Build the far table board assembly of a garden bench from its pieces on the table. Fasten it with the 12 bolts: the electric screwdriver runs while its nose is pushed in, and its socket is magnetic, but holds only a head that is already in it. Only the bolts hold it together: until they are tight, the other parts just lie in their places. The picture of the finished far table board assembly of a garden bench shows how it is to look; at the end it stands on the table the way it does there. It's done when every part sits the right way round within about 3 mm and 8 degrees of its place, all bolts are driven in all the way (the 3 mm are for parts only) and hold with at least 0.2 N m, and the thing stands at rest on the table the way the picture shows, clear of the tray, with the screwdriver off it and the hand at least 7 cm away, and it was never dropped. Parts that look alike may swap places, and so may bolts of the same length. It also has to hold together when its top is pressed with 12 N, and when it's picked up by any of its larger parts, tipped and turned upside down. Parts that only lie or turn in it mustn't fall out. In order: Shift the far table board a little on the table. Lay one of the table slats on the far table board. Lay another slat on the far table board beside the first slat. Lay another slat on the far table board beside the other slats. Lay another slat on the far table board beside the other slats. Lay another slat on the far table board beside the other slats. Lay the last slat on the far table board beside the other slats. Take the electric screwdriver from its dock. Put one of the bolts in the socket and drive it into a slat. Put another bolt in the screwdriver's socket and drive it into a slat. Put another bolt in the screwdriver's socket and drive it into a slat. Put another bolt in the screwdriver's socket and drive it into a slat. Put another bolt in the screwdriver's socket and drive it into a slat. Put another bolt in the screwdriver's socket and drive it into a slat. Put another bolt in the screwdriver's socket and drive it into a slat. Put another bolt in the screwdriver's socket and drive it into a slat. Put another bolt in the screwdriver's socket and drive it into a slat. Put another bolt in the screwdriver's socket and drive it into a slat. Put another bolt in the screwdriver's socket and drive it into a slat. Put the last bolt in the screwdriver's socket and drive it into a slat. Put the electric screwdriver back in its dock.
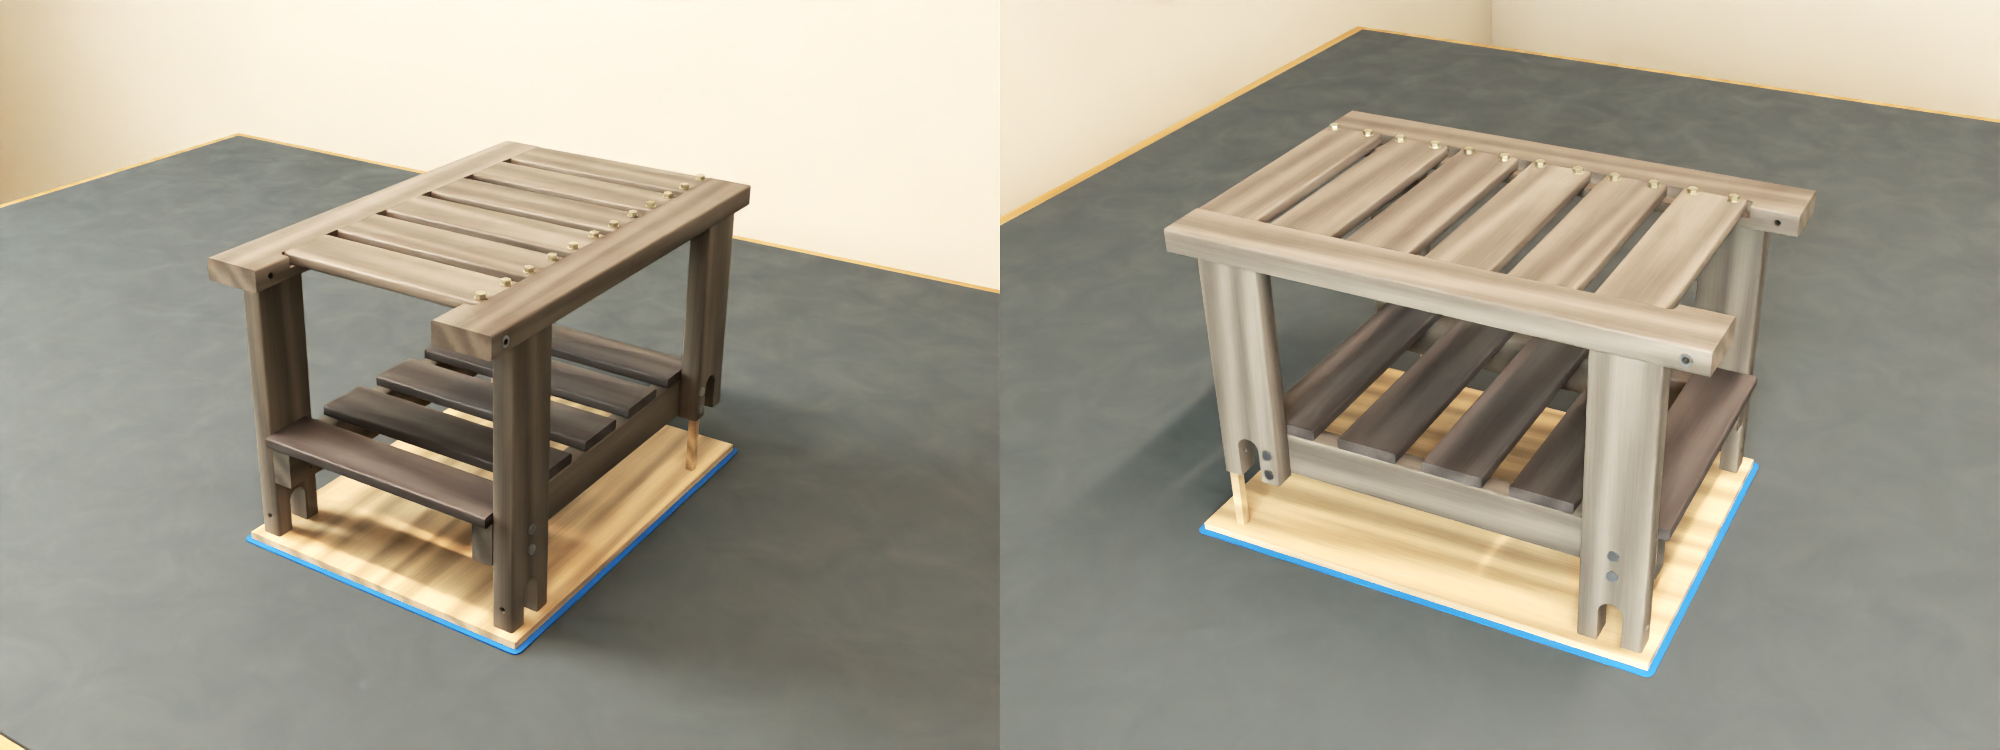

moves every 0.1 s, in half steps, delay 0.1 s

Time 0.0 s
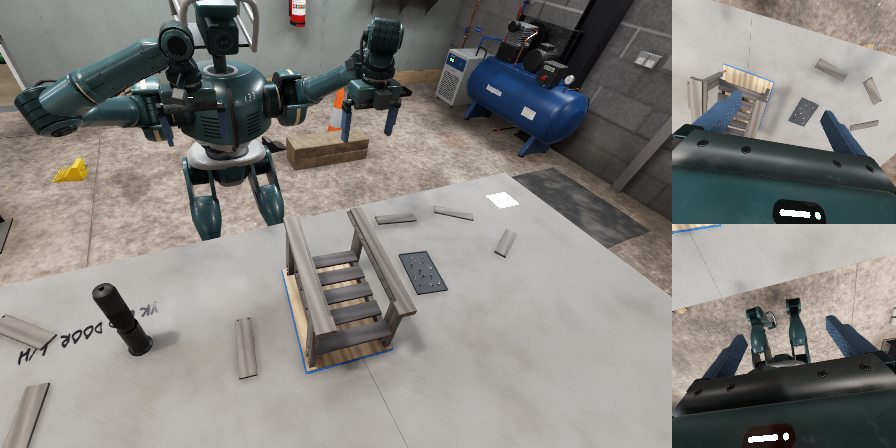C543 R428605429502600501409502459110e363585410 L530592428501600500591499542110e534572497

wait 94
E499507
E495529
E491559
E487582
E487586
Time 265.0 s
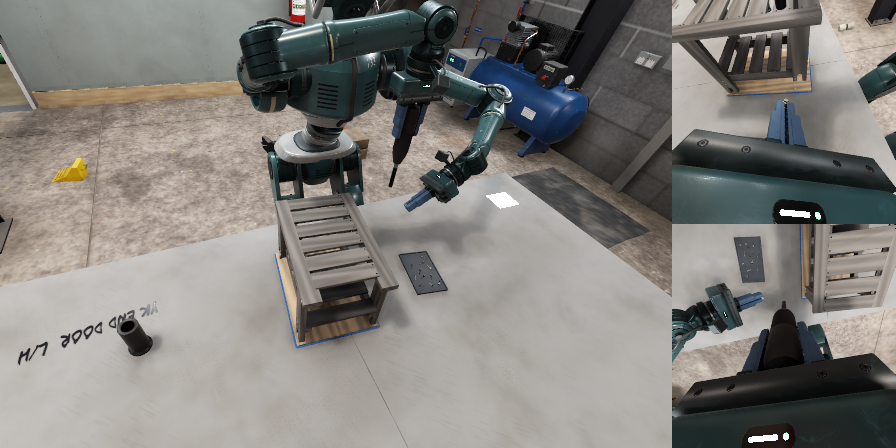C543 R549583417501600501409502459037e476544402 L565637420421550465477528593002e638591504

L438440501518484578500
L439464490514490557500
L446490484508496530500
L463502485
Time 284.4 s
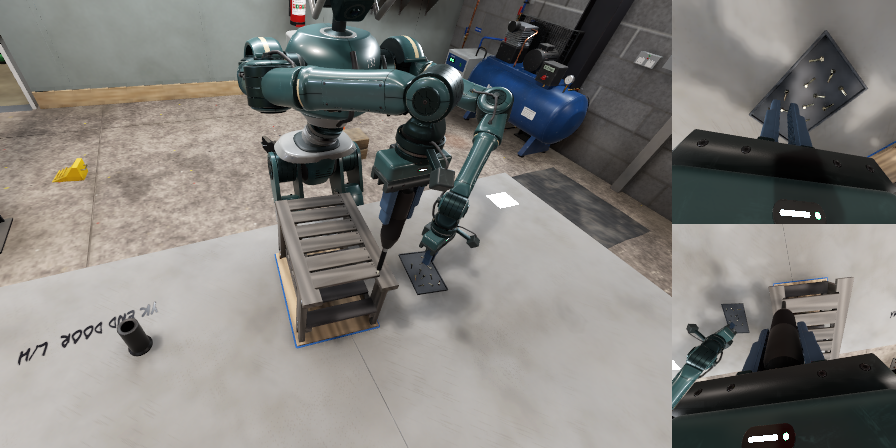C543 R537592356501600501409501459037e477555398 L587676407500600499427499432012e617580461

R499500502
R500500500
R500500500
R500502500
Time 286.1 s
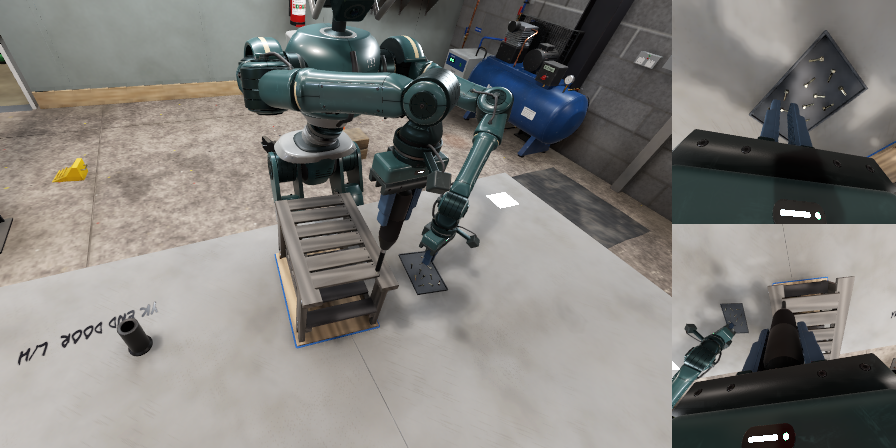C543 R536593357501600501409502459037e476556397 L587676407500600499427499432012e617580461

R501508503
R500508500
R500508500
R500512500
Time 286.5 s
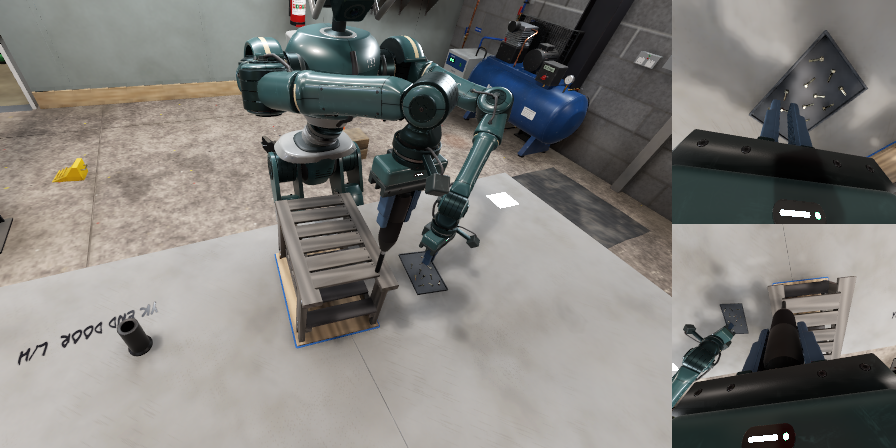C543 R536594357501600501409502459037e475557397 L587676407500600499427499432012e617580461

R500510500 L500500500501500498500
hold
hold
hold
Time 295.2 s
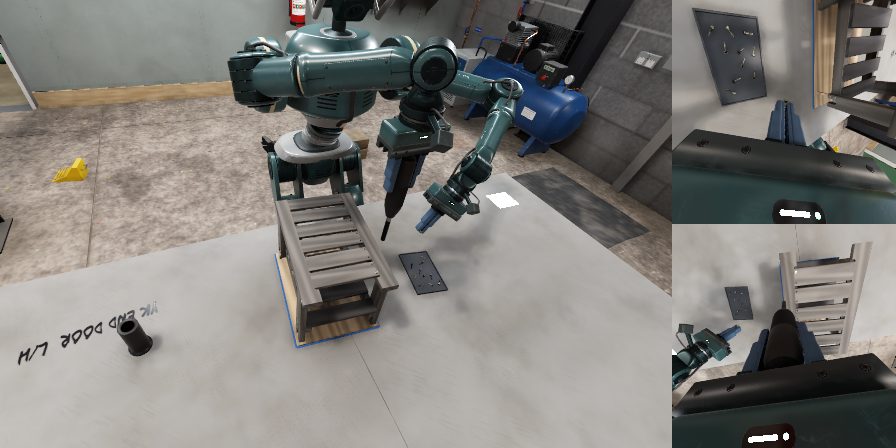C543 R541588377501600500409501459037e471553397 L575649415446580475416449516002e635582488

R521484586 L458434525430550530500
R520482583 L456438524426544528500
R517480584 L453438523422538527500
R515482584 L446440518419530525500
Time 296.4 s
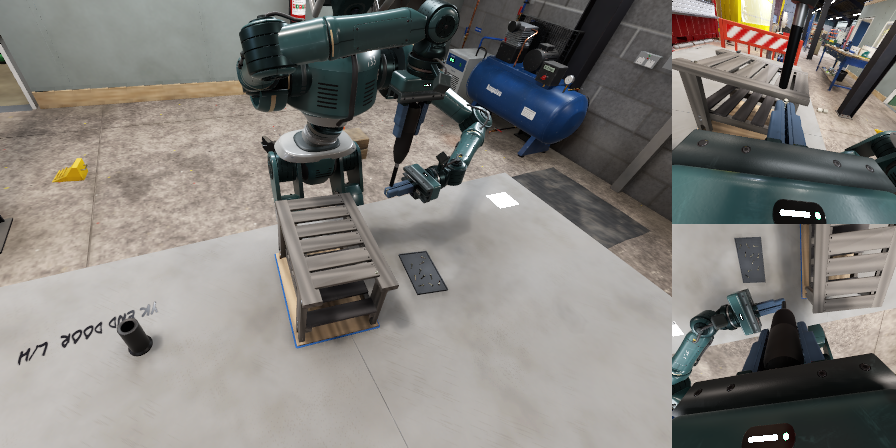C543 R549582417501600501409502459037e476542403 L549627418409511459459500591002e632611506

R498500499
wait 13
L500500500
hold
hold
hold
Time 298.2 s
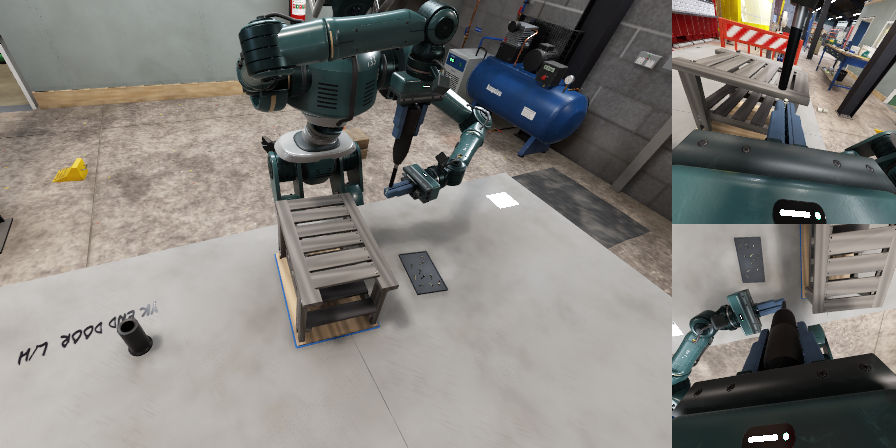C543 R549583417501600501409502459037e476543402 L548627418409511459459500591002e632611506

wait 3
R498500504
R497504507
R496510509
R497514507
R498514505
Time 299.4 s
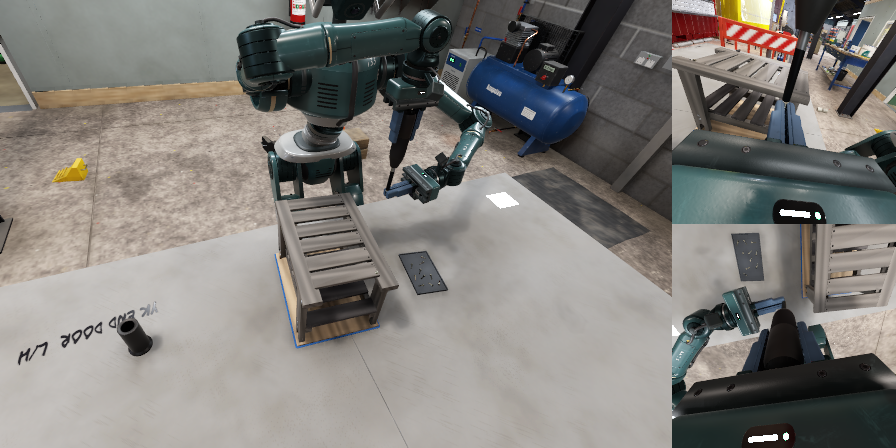C543 R548587419502600501409502459037e475544401 L548628418409511459459500591002e632611506

R499506502 L500494500
R499506502
hold
hold
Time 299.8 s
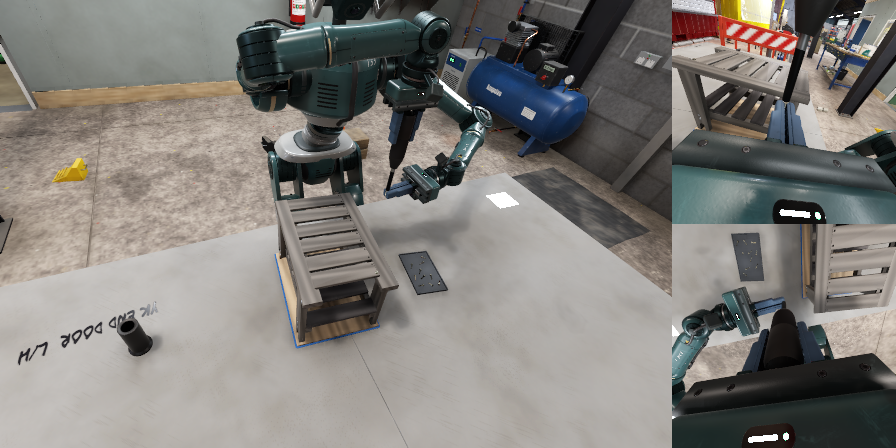C543 R548587419502600500409502459037e475545401 L548628418409512460459500591002e632611506

hold
hold
R500500500
R500498500
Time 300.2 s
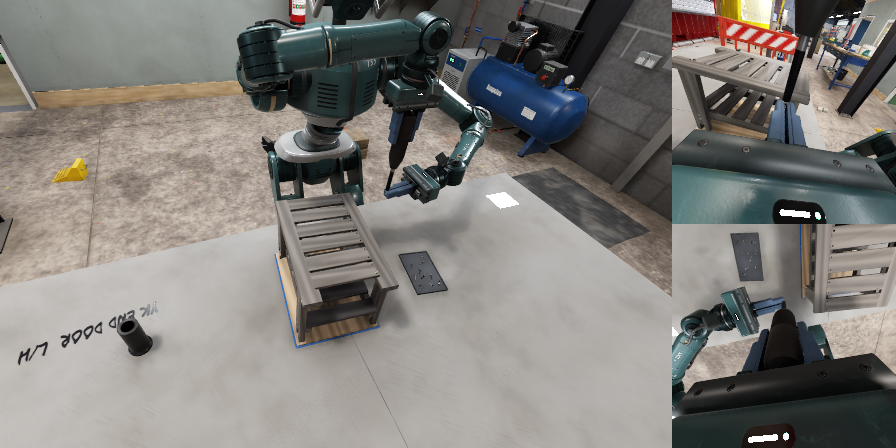C543 R548588419501600500409501459036e475545401 L548628418409511460459500591002e632611506

R499498502
hold
hold
hold
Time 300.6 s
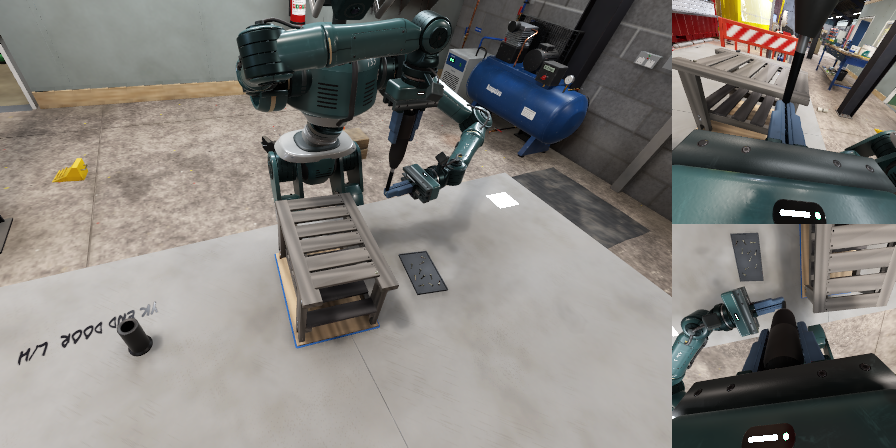C543 R548587419501600500409501459037e475544401 L548627418409511459459500591001e632611506

hold
hold
hold
hold
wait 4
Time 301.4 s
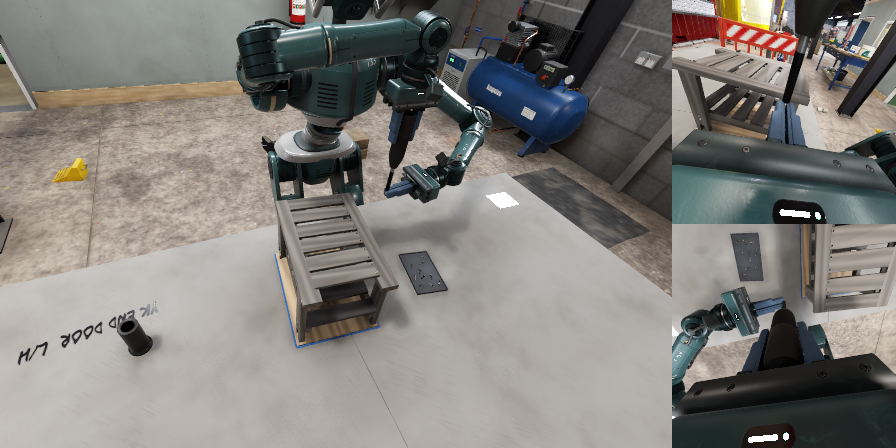C543 R548587419501600500409501459037e475544401 L548627418409511459459500591001e632611506

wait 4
R500498500
R500496500 L500500500500500500514
L500500500500500500511
hold
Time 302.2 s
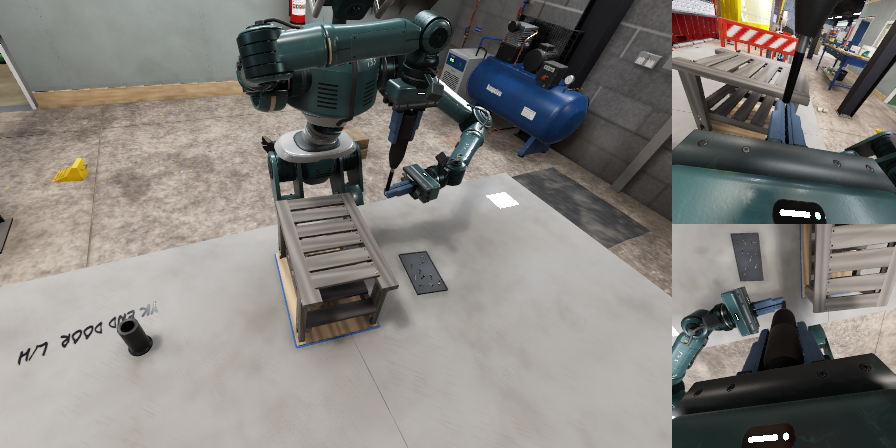C543 R548587419501600501409501459037e475544401 L548627418409511459459500591005e632611506

hold
hold
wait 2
R500492500
R499486502
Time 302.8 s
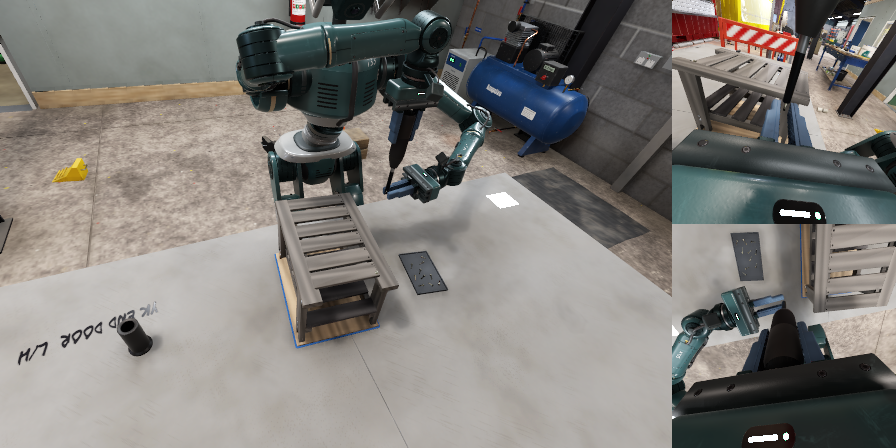C543 R548587419501600501409502459037e475545401 L548627418409511459459500591012e632611506

R499480502 L507498503
R500478500 L519498511
R498480495 L536504514511498500500
R495482487 L552514512526496501500
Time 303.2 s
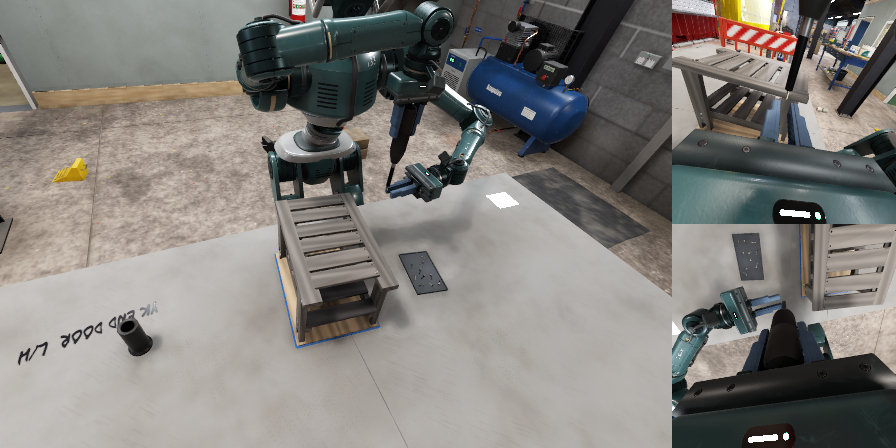C543 R548583419501600501409502459037e475543402 L551627420409511459459499591012e633611508

R490490463 L550524505550492501500
R486500434 L540534498574486500500e523440488
R480506412e474514490 L530538492586478499500
R477506404 L526540490587472497500
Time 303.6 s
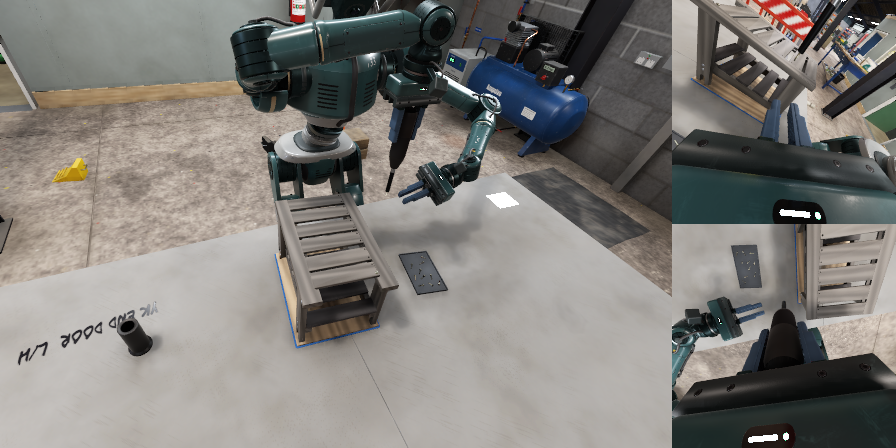C543 R545583408501600501409502459037e473544401 L561633421413529460452461578012e637602509

R478506402 L525540489584466498500
R478512402 L525540489584462498500
R478512402 L523540488580456497500
R477510400 L522540486578452493500
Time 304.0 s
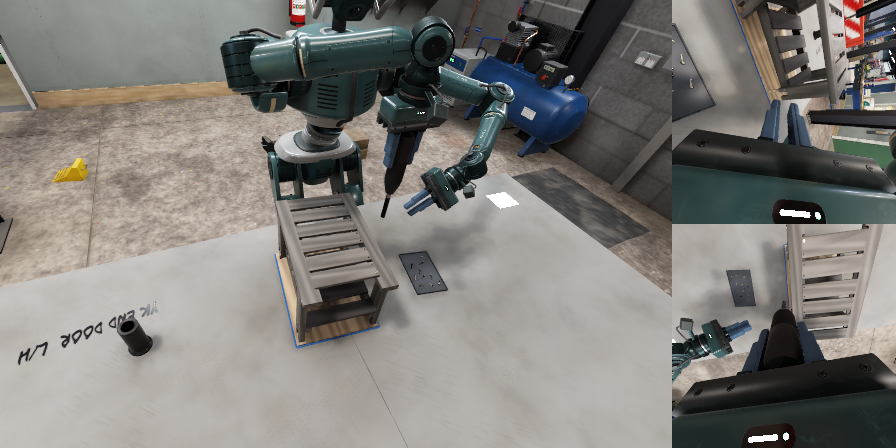C543 R540585386501600501409502459037e469548399 L566640419424554465437427525012e638590502

R479508405 L519540487574446491500
R481510410 L519540487570440490500
R485512432 L518538488566438490500
R489514456 L519538487562434488500e464434429
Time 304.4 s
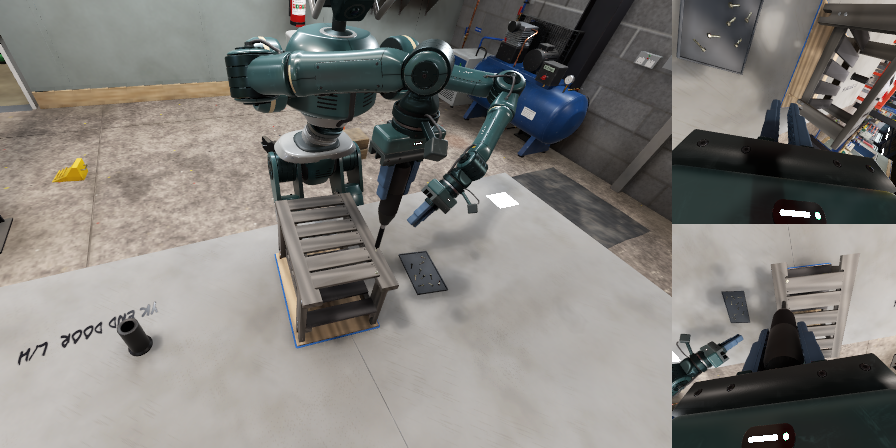C543 R536588366501600501409502459037e470552397 L570648416441576472436435458012e636577490

R496512479e503502499 L521538487558430484500e460446432
R499506493 L523538488552428482500e467480446
R502500501 L522538490548424482500e472504455
R502500501 L521536487544420480500e470510454
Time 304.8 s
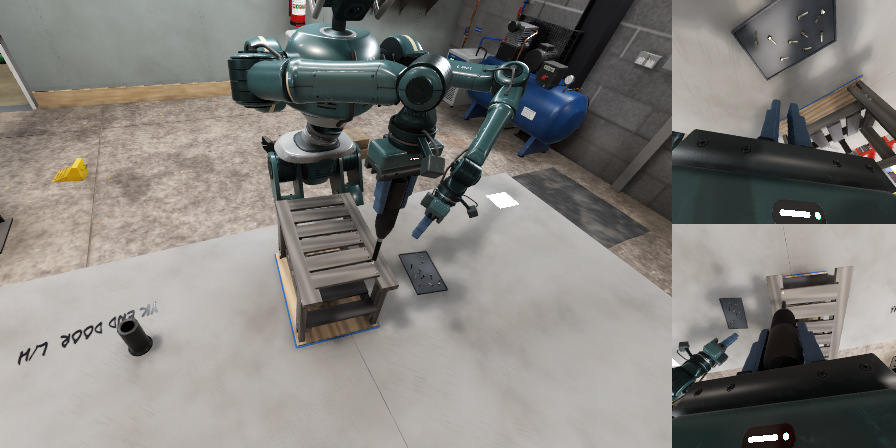C543 R535590361501600501409502459037e471553397 L573656412464591482468470410012e629568476

L521534487537418477500e466510450
R500498500 L521536487532418473500e463514451
L522540486527422473500
L523544484520428474500
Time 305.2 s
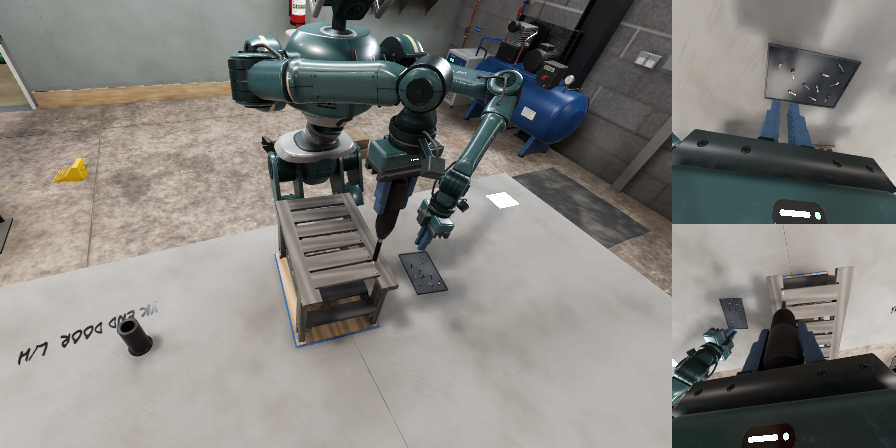C543 R535591361501600501409502459037e471553397 L578664407489599493525496403012e621570466

L517548486511450481500
L509550491503478493500
L504536495
L503516499
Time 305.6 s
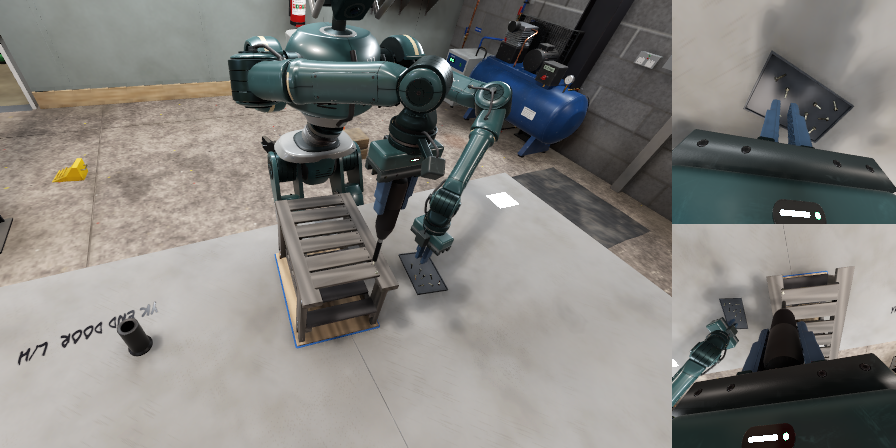C543 R535591361501600501409502459037e471553397 L581675404501600500552499415012e613575457

L500504500
L498502499
hold
L500500500
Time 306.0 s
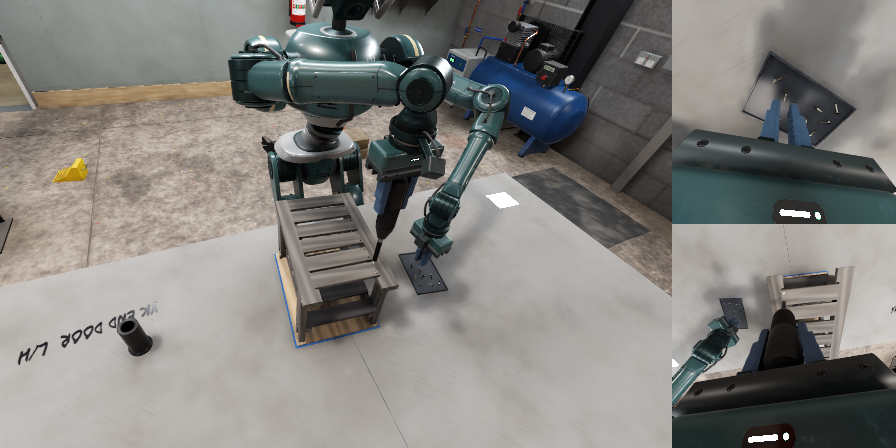C543 R535591361501600501409502459037e471553397 L581676404501600499552499415012e613577457

hold
hold
hold
hold
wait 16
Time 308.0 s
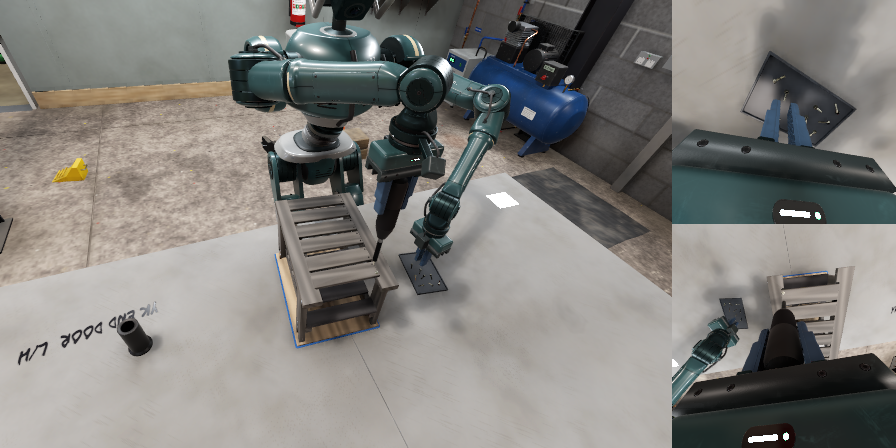C543 R535591361501600501409502459037e471553397 L581676404501600499552499415012e613577457

hold
hold
hold
hold
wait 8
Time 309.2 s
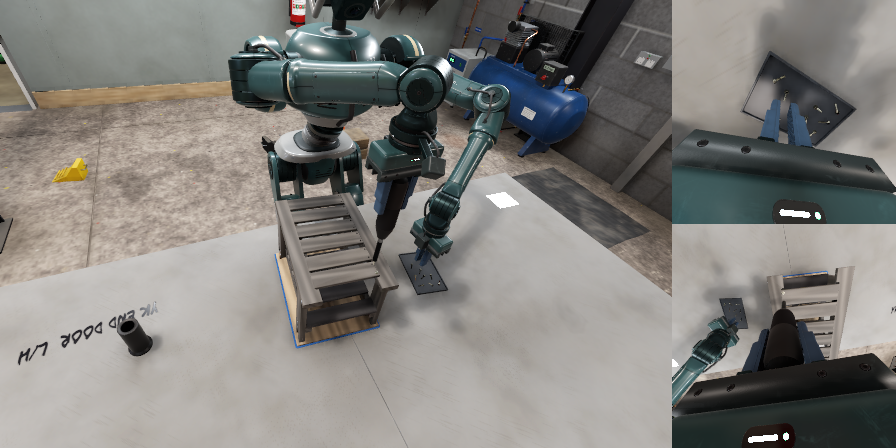C543 R535591361501600501409502459037e471553397 L581676404501600499552499415012e613577457

hold
hold
hold
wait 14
R498498504
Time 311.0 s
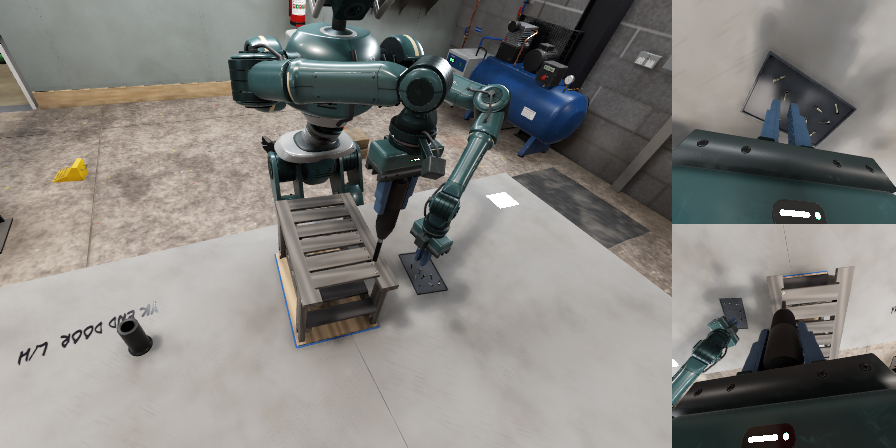C543 R535591361501600501409502459037e471553397 L581676404501600499552499415012e613577457

R497502507
R499502508
R500502504
R499502502
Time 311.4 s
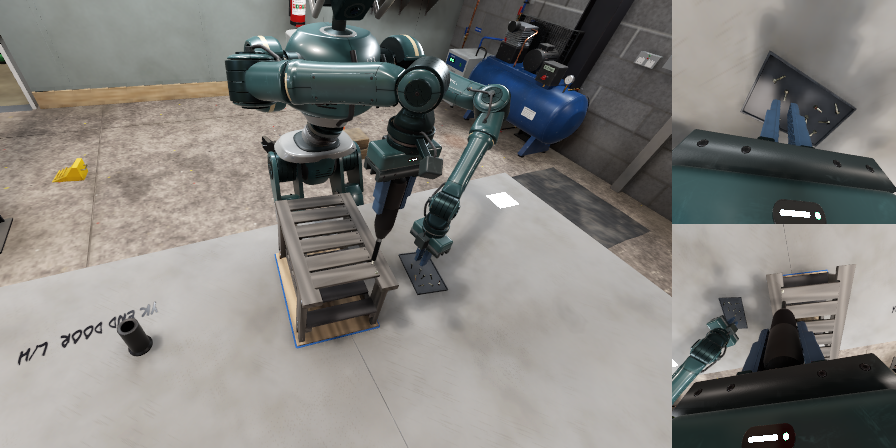C543 R535591362501600501409502459037e470554397 L581676404501600499552499415012e613577457

hold
R500502500
hold
R499500502
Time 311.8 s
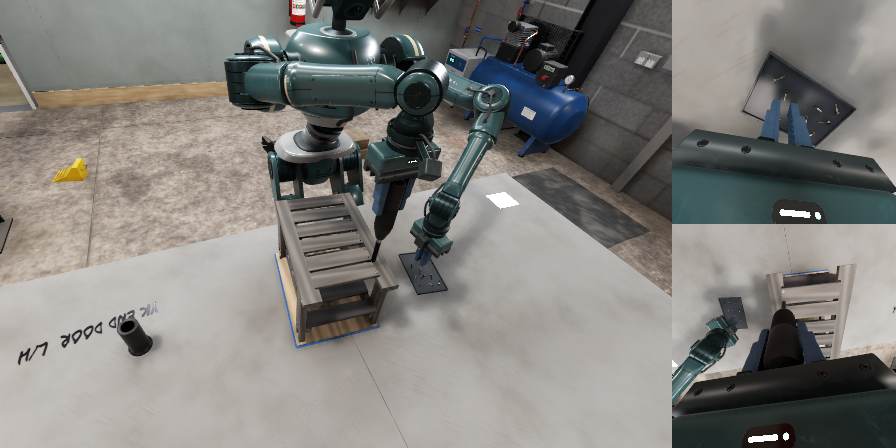C543 R535593362501600501409502459037e470554397 L581676404501600499552499415012e613577457

R499498502
hold
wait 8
R500500500
R499504502
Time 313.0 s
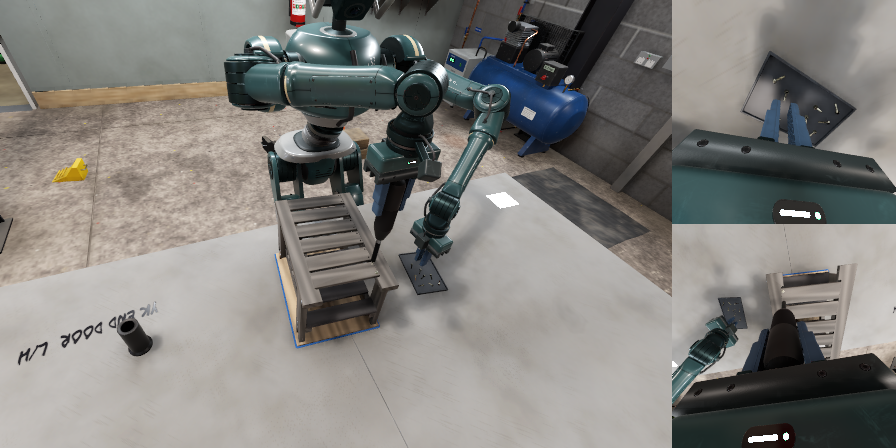C543 R535593363501600501409502459037e469554396 L581676404501600499552499415012e613577457

R499508502
R499510502
R500510500
R500512500
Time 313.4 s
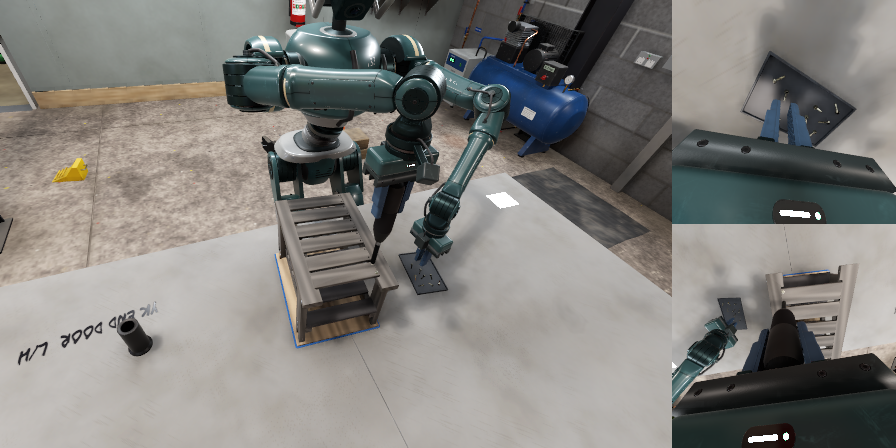C543 R534594363502600501409502459037e469555396 L581676404501600499552499415012e613577457

hold
hold
hold
hold
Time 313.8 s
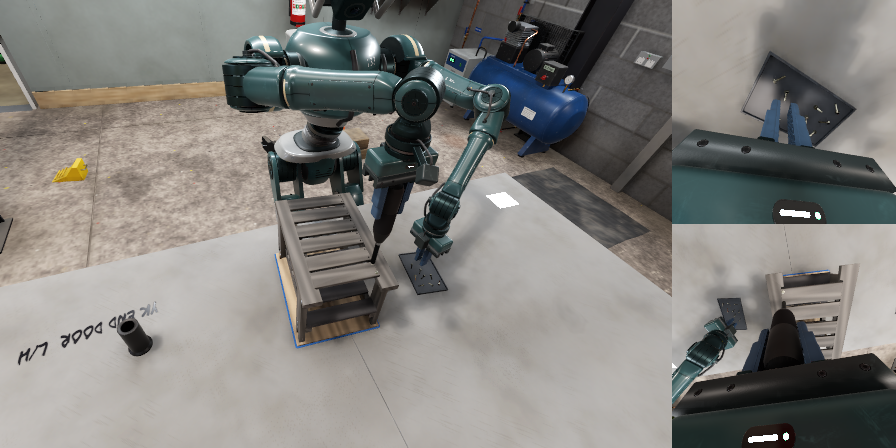C543 R535595363502600500409502459037e469555396 L581676404501600499552499415012e613577457

hold
R500508500e500514496
hold
R500510500
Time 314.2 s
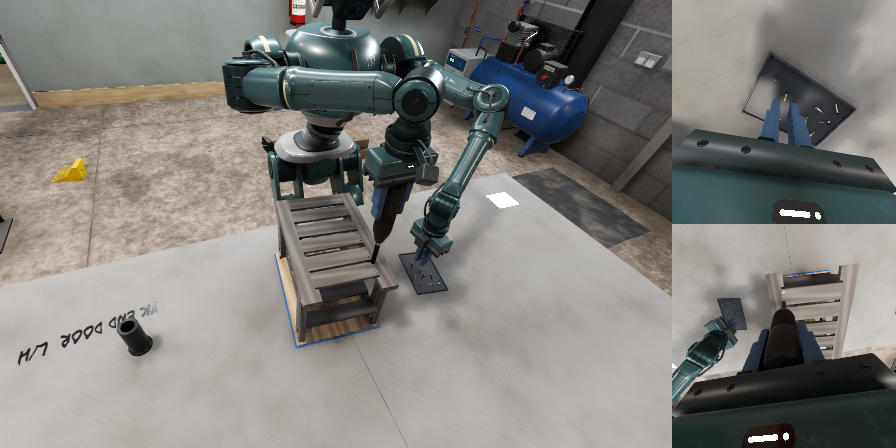C543 R535595363502600500409501459037e469556396 L581676404501600499552499415012e613577457

hold
hold
hold
hold
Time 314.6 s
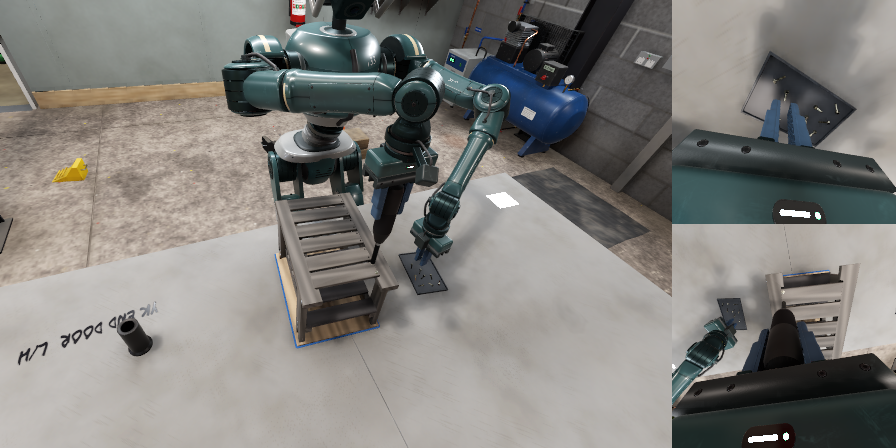C543 R535595363502600500409502459037e469557395 L581676404501600499552499415012e613577457

R500510500
hold
hold
hold
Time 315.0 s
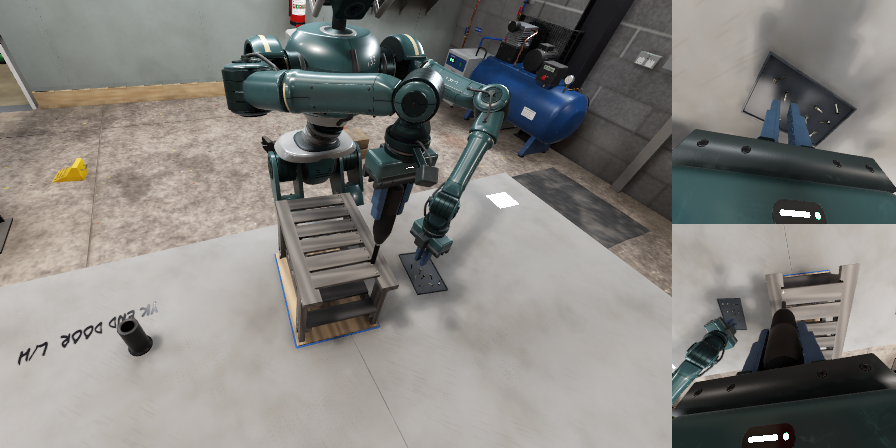C543 R535595363502600500409502459037e469557395 L581676404501600499552499415012e613577457

hold
R500510500
hold
hold
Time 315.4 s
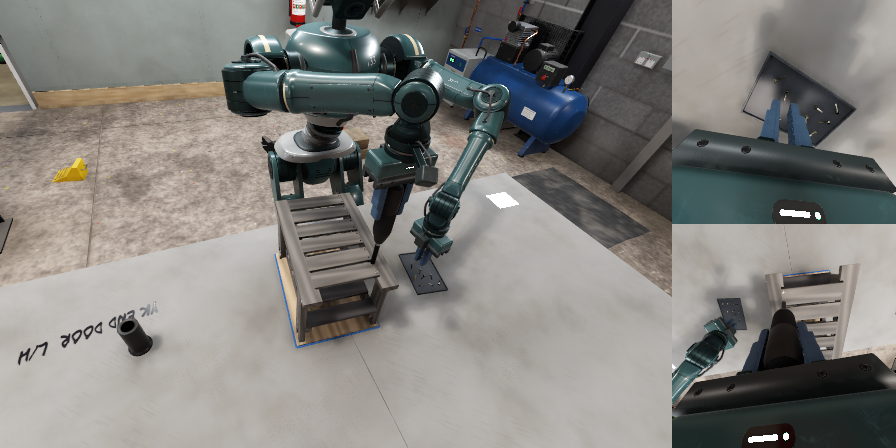C543 R535595363502600500409502459037e469557395 L581676404501600499552499415012e613577457

hold
hold
R500510500
hold
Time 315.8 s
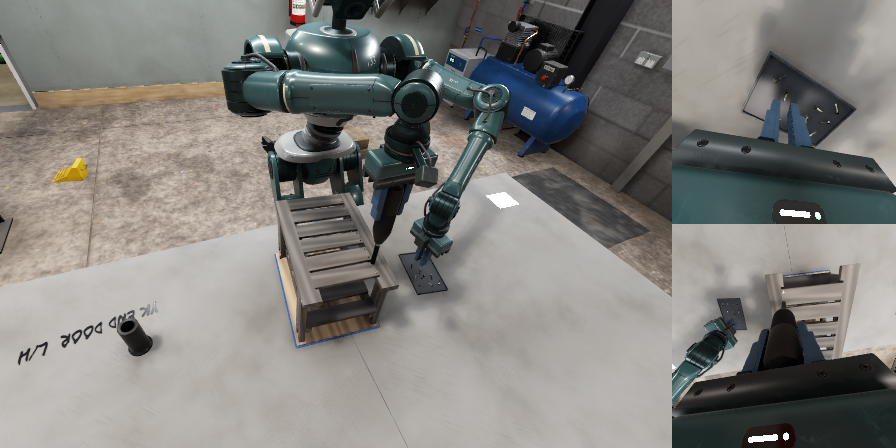C543 R534596363502600500409502459037e469557395 L581676404501600499552499415012e613577457

hold
hold
hold
R500510500
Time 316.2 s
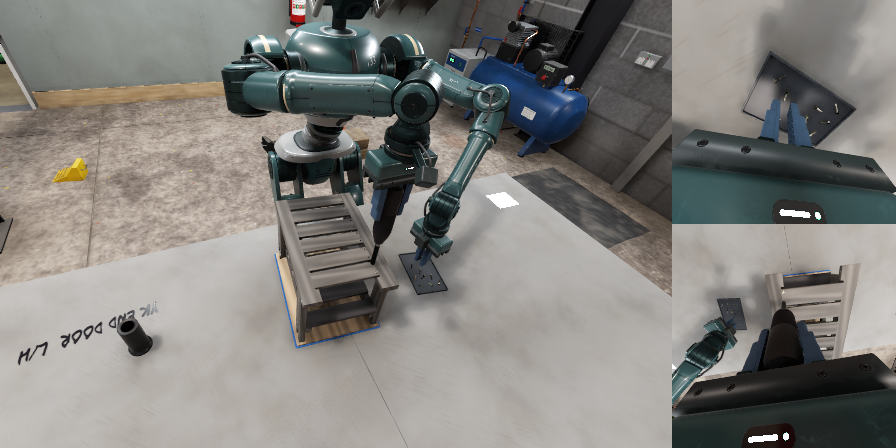C543 R534596363502600500409502459037e468557395 L581676404501600499552499415012e613577457

hold
hold
hold
hold
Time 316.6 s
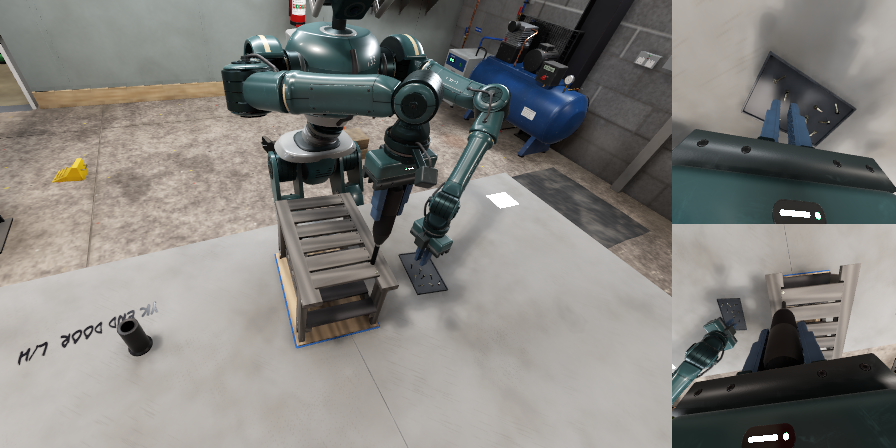C543 R534596363502600500409502459037e468557395 L581676404501600499552499415012e613577457

hold
R500510500
hold
hold
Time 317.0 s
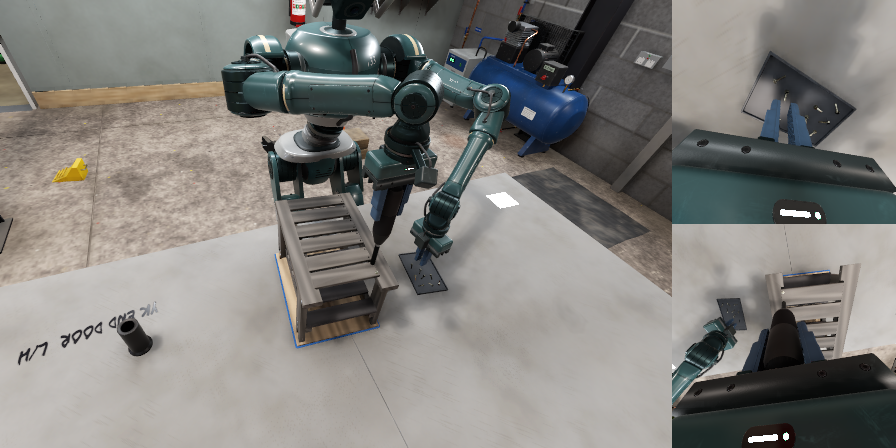C543 R534596363502600500409502459037e468557395 L581676404501600499552499415012e613577457

hold
hold
R500510500 L500502500e503508503
Re500504500 L504510502
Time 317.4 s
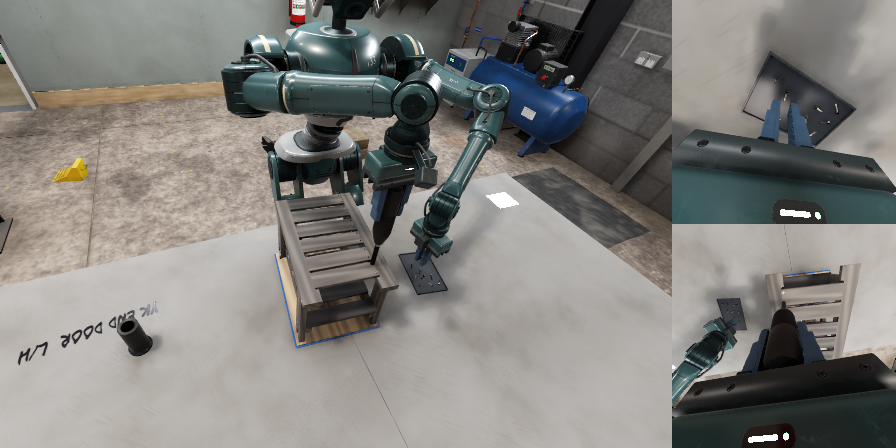C543 R534596363502600500409502459037e468557395 L581676404501600499552499415012e613577457

L507516503e506518505
Re497498497 L506516501501498498500e507524508
L503518503
hold
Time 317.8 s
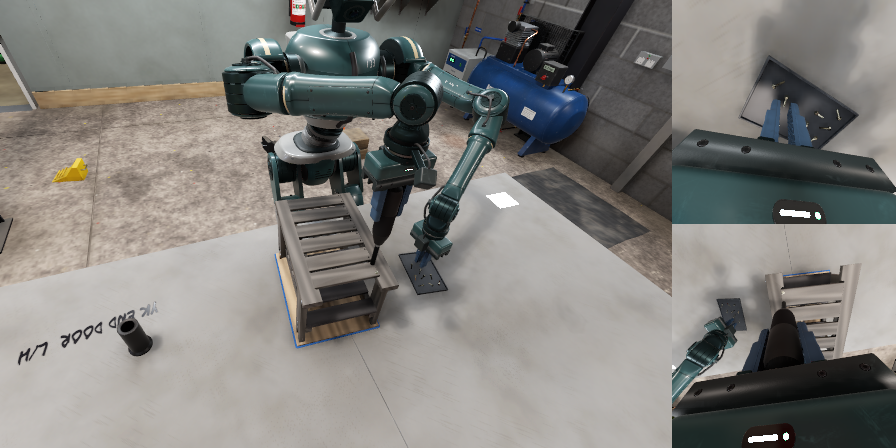C543 R534596363502600500409502459037e468558395 L582679405501600500552499415012e614581458

hold
R500510500
L500500500500500500495
hold
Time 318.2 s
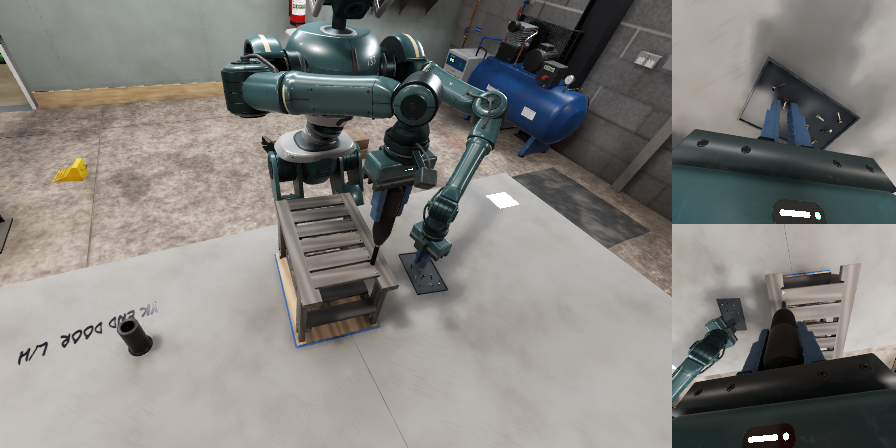C543 R534596363502600500409502459037e468557395 L582680405502600500553499415012e614582458

hold
hold
hold
L504502500
